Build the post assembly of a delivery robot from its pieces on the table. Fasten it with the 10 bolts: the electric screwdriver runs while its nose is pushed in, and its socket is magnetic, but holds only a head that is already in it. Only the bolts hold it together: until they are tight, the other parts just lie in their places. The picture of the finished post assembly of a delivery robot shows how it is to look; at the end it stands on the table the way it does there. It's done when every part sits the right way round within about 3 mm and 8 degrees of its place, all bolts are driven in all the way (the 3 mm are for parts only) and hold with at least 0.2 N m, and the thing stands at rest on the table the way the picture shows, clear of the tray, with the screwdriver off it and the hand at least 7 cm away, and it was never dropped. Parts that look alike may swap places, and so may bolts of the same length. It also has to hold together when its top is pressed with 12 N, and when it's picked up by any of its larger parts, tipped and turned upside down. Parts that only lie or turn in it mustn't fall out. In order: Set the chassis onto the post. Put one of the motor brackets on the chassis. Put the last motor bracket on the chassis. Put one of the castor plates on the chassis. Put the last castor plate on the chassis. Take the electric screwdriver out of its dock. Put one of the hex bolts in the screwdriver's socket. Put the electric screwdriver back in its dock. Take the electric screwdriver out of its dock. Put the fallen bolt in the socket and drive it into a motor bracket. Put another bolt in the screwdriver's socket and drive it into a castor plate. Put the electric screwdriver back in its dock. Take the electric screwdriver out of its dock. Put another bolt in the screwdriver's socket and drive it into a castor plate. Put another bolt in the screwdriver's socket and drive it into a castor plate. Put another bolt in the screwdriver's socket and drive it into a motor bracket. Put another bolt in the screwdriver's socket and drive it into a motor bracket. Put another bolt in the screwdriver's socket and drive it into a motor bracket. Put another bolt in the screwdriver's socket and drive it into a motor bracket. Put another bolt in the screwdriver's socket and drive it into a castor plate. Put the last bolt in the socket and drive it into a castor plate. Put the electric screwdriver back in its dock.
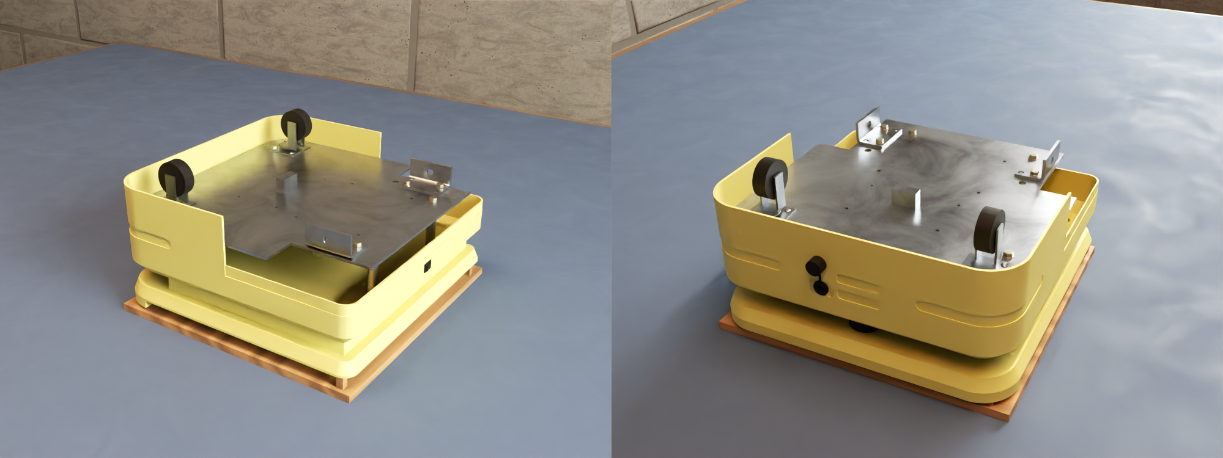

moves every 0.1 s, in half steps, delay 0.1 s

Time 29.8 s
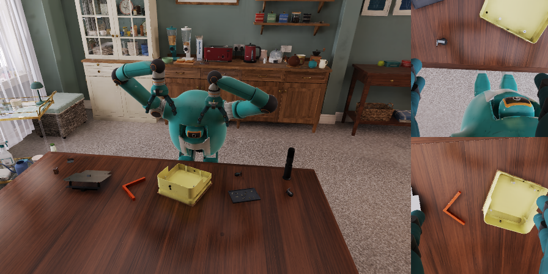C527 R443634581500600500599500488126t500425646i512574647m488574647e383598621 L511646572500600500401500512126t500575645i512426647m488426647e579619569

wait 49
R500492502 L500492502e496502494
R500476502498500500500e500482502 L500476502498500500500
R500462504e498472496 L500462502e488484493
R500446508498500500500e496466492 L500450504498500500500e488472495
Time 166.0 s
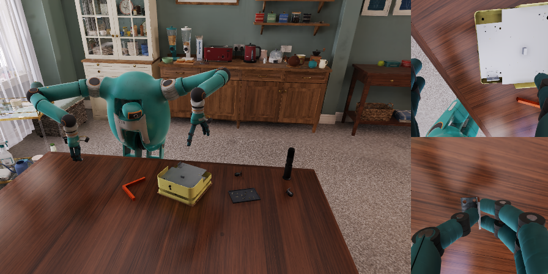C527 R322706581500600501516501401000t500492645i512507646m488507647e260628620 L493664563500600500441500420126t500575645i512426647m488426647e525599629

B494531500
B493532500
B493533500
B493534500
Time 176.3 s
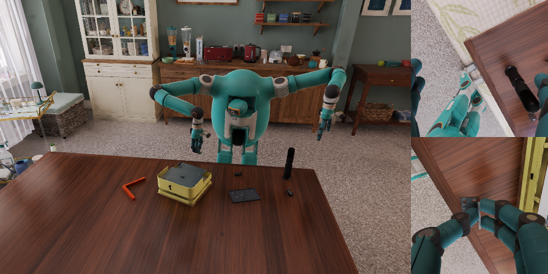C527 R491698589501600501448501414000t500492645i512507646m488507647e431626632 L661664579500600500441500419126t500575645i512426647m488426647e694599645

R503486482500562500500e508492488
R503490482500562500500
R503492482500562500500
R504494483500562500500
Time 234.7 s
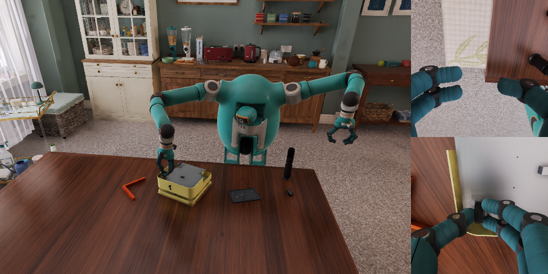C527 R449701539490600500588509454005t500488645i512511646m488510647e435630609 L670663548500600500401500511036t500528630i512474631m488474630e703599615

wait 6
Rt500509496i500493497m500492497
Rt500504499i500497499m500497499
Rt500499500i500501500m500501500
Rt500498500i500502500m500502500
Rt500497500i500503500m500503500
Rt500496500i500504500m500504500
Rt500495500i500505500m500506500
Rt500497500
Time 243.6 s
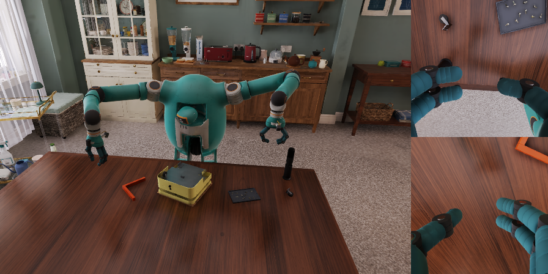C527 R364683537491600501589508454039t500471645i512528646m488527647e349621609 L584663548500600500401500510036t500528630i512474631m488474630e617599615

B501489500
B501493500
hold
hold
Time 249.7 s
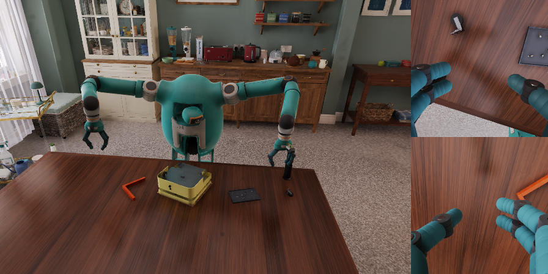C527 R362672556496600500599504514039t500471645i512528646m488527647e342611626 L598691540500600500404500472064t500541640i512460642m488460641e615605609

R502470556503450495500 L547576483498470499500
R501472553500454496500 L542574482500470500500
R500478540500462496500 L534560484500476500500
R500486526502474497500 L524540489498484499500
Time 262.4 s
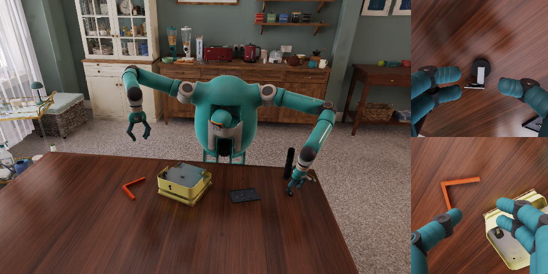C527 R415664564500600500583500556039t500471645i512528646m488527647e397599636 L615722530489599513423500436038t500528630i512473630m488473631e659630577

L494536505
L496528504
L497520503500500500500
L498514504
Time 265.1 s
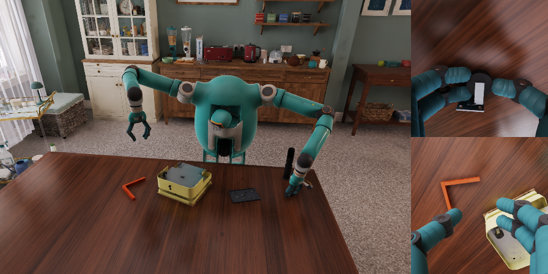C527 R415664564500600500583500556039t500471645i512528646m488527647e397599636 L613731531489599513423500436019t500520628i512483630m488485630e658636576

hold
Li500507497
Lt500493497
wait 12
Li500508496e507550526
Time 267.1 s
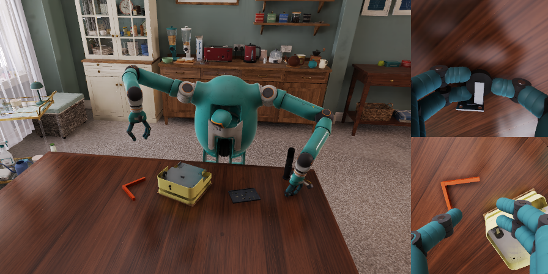C527 R415664564500600500583500556039t500471645i512528646m488527647e396599636 L614730531489599513423500436018t500520629i512483630m488485630e659642580

L500468503
L501474501
L500484500
hold
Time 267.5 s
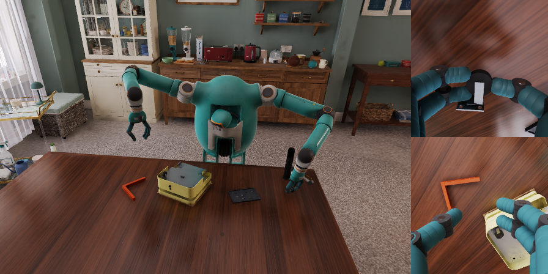C527 R415664564500600500583500556039t500471645i512528646m488527647e396599636 L613724531489599513423500436018t500520629i512483630m488485630e660639580

hold
L500500500
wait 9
L500494500494506503500
L500486500488512508500
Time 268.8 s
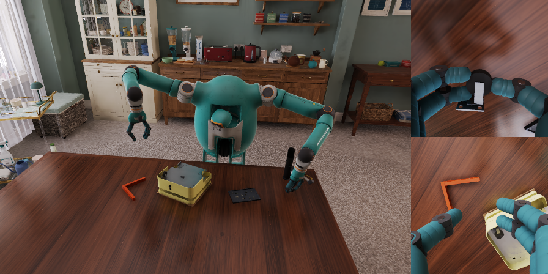C527 R415664564500600500583500556039t500471645i512528646m488527647e396599636 L613724531488599512423499436018t500520629i512483630m488485630e660638580

L500476503475520514500
L501468504465530518500
L501470504458536519500
L500480503455538519500
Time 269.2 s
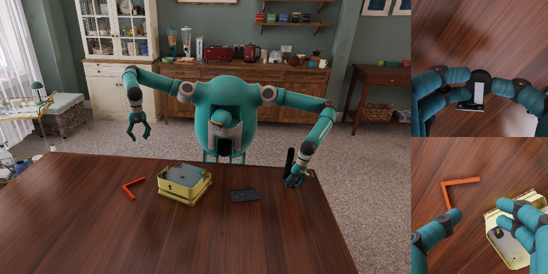C527 R415664564500600500583500556039t500471645i512528646m488527647e396599636 L613718531478597495414478454018t500520629i512483630m488485630e665632588

L501490501453536516500
L501498499451534512500
L503502497449532509500
L505502493449530506500
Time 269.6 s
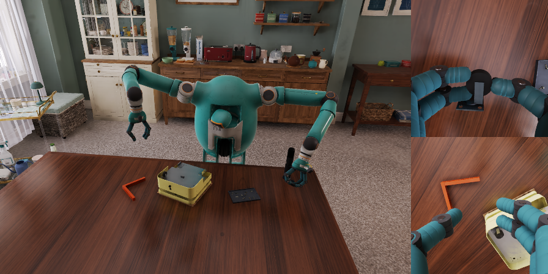C527 R415664564500600500583500556039t500471645i512528646m488527647e396599636 L613716531463588469409459491018t500520629i512483630m488485630e670624599

L507502493459524505500
L506502495470516503500
L505502493476510500500
L503502494479510500500t500494498
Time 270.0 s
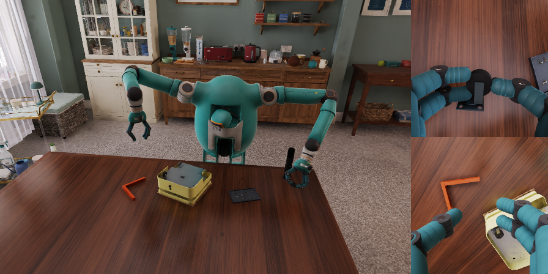C527 R415664564500600500583500556039t500471645i512528646m488527647e396599636 L614716529455575452411458517018t500520629i512483630m488485630e671623604

L502502496479512500500e506524522
L501502499476512500500e511548544
L500502503472512499500t500493497e511570563
L498508507472512499500e507590575
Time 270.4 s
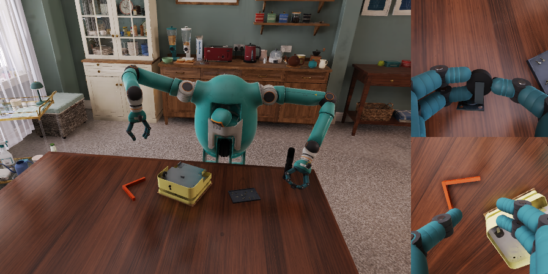C527 R415663564500600500583500556039t500471645i512528646m488527647e396599636 L614716528451566442413463532018t500520629i512483630m488485630e672628609

L498504504469512499500
L498504504461512495500
L496502504455512492500
L495516510455510492500
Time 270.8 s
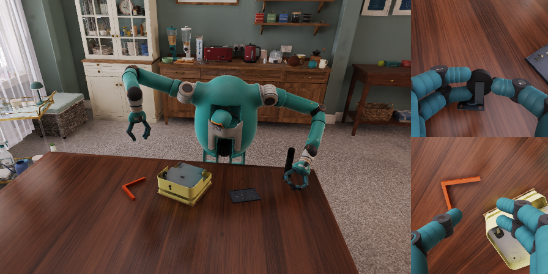C527 R415663564500600500583500556039t500471645i512528646m488527647e397599636 L613717529447551432416475548018t500520629i512483630m488485630e671652629

L490520509452508492500
L487522509454508491500
L490518504465506491500e382606537
L494520503479502495500e383590517
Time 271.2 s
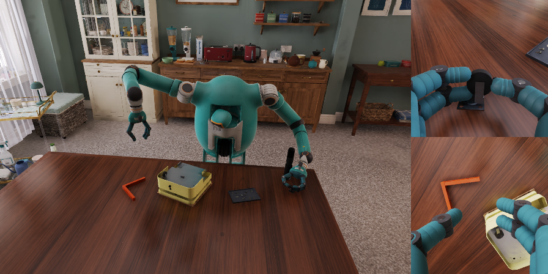C527 R415664564500600500583500556039t500471645i512528646m488527647e397599636 L612721531445530422418498557018t500520629i512483630m488486630e650682648

L497522503e405564503
L499516501e432540494
L499514501e458524492
Le473514495
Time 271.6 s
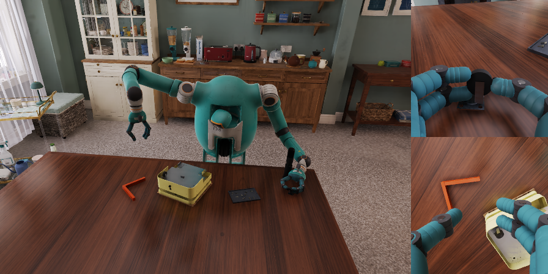C527 R415664564500600500583500556039t500471645i512528646m488527647e397599636 L611725531445526421418503558018t500520629i512483630m488486630e629697650

L499504499
hold
hold
hold
Lt500494497i500507496m500504498
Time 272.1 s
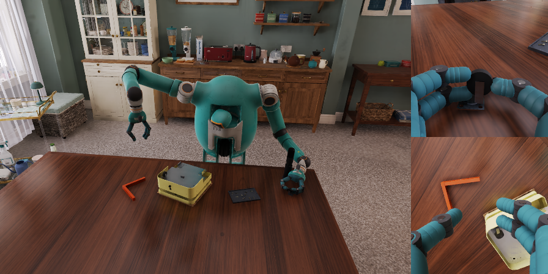C527 R415664564500600500583500556039t500471645i512528646m488527647e397599636 L611725531445526421418503558018t500520629i512483630m488486630e625699649

Lt500498499i500503498m500502499
Lt500501500i500499500m500499500
Lt500502500i500498500m500498500
Lt500503500i500497500m500497500
L500500500t500504500i500496500m500496500
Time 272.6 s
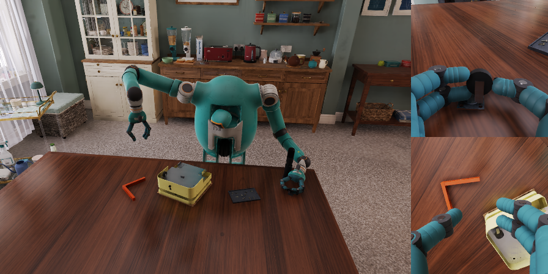C527 R415664564500600500583500556039t500471645i512528646m488527647e397599636 L611726531445526421418503558022t500522629i512482631m488484630e625699650

Lt500507500i500492500m500489500
Lt500504500i500494500m500491500
Lm500494500
hold
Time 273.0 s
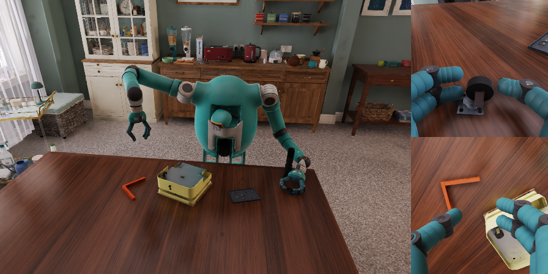C527 R415664564500600500583500556039t500471645i512528646m488527647e397599636 L611726531445526421418503558036t500527629i512475631m488475631e625699650

hold
hold
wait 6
L503498503
L505496506
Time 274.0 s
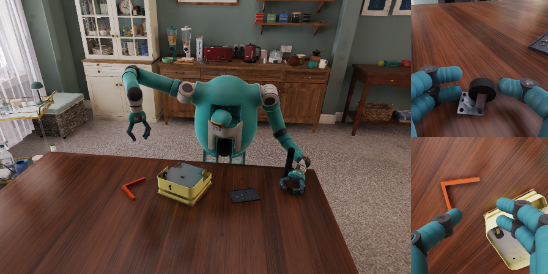C527 R415664564500600500583500556039t500471645i512528646m488527647e397599636 L611725531445526421418503558036t500527629i512474631m488474631e625699650

L509490513
L515482522
L517470525500502500500
L517454525
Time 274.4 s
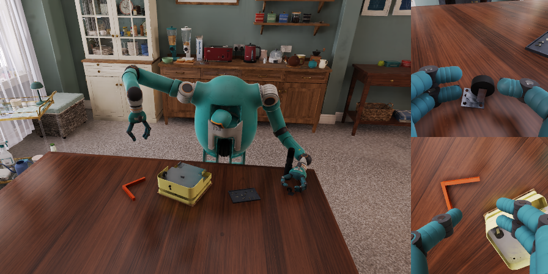C527 R415664564500600500583500556039t500471645i512528646m488527647e397599636 L614722535445526421418503558036t500527629i512474631m488474631e626698652

L512450525
L506462516
L502478509
L501492501
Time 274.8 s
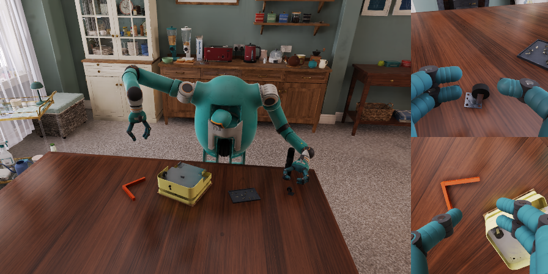C527 R415664564500600500583500556039t500471645i512528646m488527647e397599636 L616713539444526421419503559036t500527629i512474631m488474631e631694657

hold
hold
hold
hold
hold
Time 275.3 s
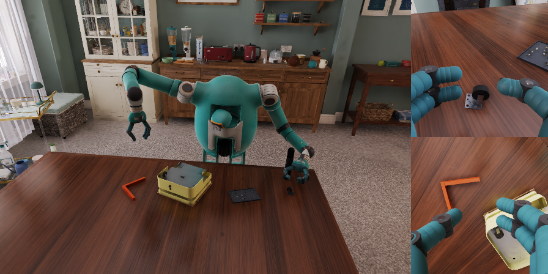C527 R415664564500600500583500556039t500471645i512528646m488527647e397599636 L616713539444526421419503558036t500527629i512474631m488474631e631693657

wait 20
L500492500
L500480500
L501462501
L501442501e520486507
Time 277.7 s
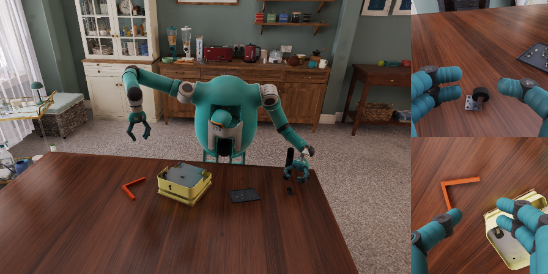C527 R415664564500600500583500556039t500471645i512528646m488527647e397599636 L616711539444526421419503558036t500527629i512474631m488474631e632693658

L501430501
L499426501
L500426500
L500430500
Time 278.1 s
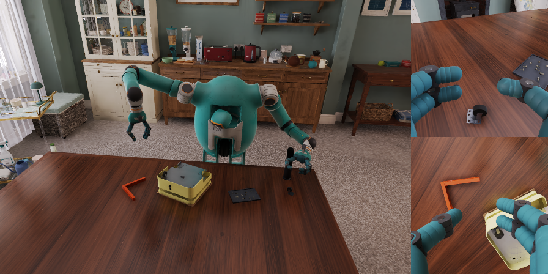C527 R415664564500600500583500556039t500471645i512528646m488527647e397599636 L616696539444526421419503558036t500527629i512474631m488474631e637688659

L500444500
L499462499
L499478499
hold
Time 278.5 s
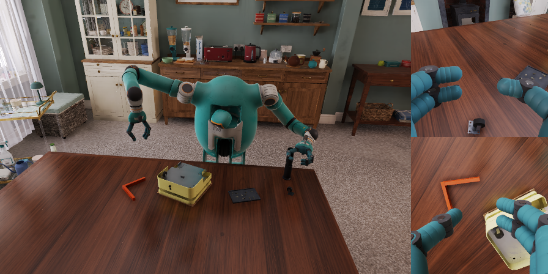C527 R415664564500600500583500556039t500471645i512528646m488527647e397599636 L616684539444526421419503558036t500527629i512474631m488474631e643684658

hold
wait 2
Lt500501502i500498502m500498502
Lt500511511i500488510m500488510
Lt500529517i500471516m500471516
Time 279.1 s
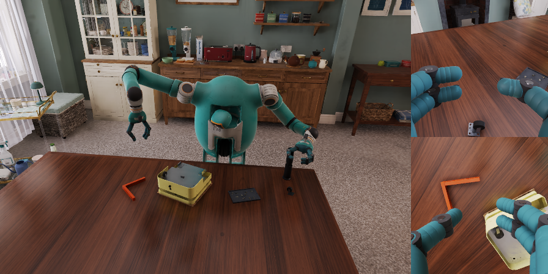C527 R415664564500600500583500556039t500471645i512528646m488527647e397599636 L616683539444526421419503558037t500528630i512474631m488473631e643684658

Lt500536514i500464514m500465514
Lt500531505i500470506m500471506
Lt500520499
Lt500511498i500490499m500490499
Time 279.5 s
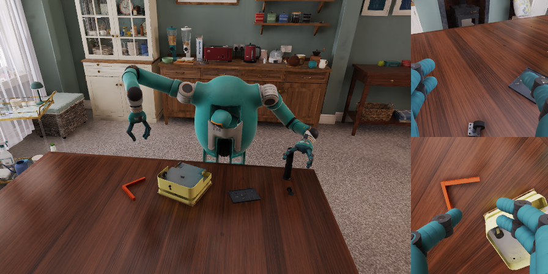C527 R415664564500600500583500556039t500471645i512528646m488527647e397599636 L616683539444526421419503558117t500568647i512433648m488433648e643684658

Lm500494499
Li500497499
hold
hold
hold
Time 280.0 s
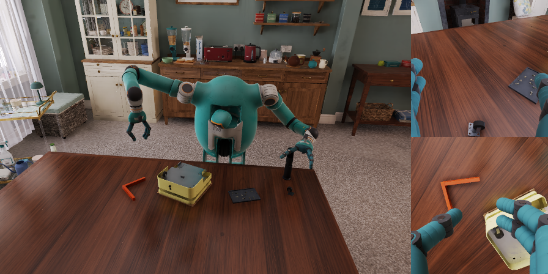C527 R415664564500600500583500556039t500471645i512528646m488527647e397599636 L616683539444526421419503558126t500575645i512426647m488426647e643684658

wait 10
L493500498500502500500
L479498495503506500500
L461498490504512502500
L443498485506518500500
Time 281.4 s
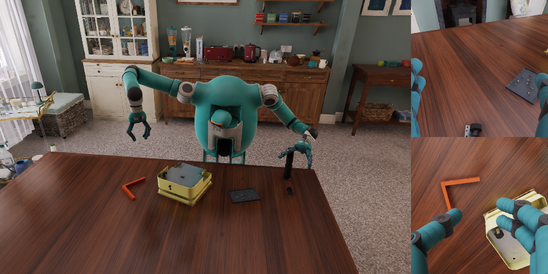C527 R415664564500600500583500556039t500471645i512528646m488527647e397599636 L613683538442527423421502561126t500576645i512426646m488426647e644684657

L427496483507524499500
L416496488509530498500e521502434
L407496493510532496500
L401498498513534491500
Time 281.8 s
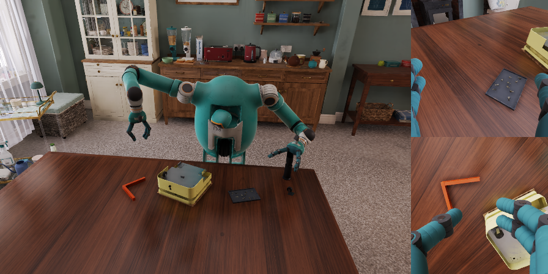C527 R415664564500600500583500556039t500471645i512528646m488527647e397599636 L595682535428531438434499575126t500576645i512426646m488426647e649684645

L403504507516536485500
L410508512516536479500e531468401
L421514518517534474500e530458399
L440518523517530468500e528448401
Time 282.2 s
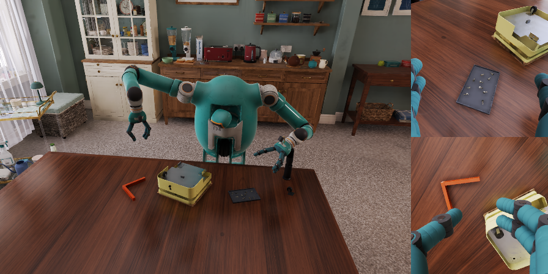C527 R415664564500600500583500556039t500471645i512528646m488527647e396599636 L574684538420547463456496590126t500576645i512426646m488426647e655680625

L459524524516524464500e525440406
L481526520515518460500e521430410
L504528516515512454500e518420416
L525526510512506451500e515414427
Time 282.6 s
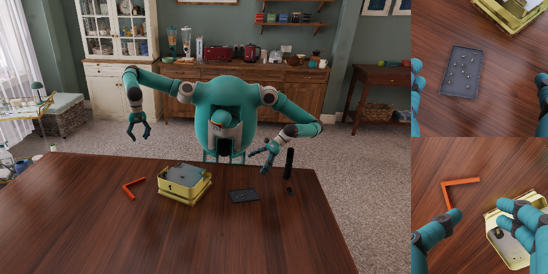C527 R415664564500600500583500556039t500471645i512528646m488527647e397599636 L567690543433572483470495595126t500576645i512426646m488426647e660667604

L542522502508500452500e513412440
L558516496505494452500e509412454
L568508492502488452500e507414466
L576496488498484456500e507416478
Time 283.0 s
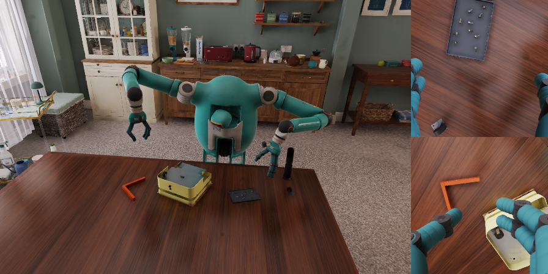C527 R415664564500600500583500556039t500471645i512528646m488527647e397599636 L579695543464592486467501595126t500575645i512426646m488426647e663648591

L580494487499482460500e506424486
L577488486497480464500e505432493
L571480486493480469500e503438500
L565482492494482473500e503450503
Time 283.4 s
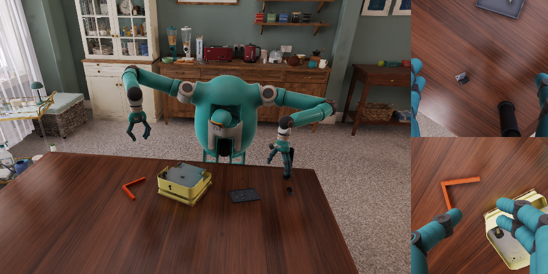C527 R415663564500600500583500556039t500471645i512528646m488527647e396599636 L596693540494598481456515589126t500575645i512426646m488426647e665631587

L556482493495484480500
L544484495496486484500e503468506
L534486496496488487500
L520492498498494491500
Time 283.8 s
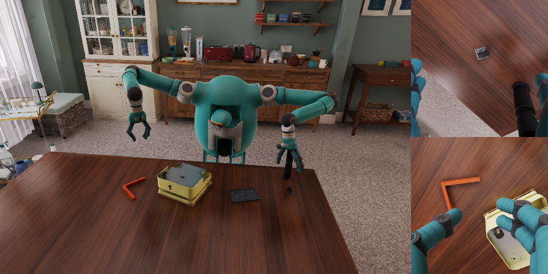C527 R415664564500600500583500556039t500471645i512528646m488527647e397599636 L609690539512597478449525582126t500575645i512426646m488426647e665621589

L507496499
hold
L500500500
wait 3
L500504500500504500500t500491500i500509500m500508500
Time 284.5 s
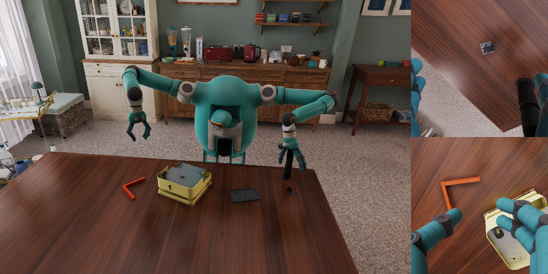C527 R415664564500600500583500556039t500471645i512528646m488527647e397599636 L610689538514596478448527581126t500575645i512426646m488426647e665620589

L500508500502512496500t500488500i500512500m500512500
L500516500505524490500t500489500i500512500m500511500
L497526500506538486500t500491500i500511500m500510500
L496534498509548483500t500493500i500511500m500510500
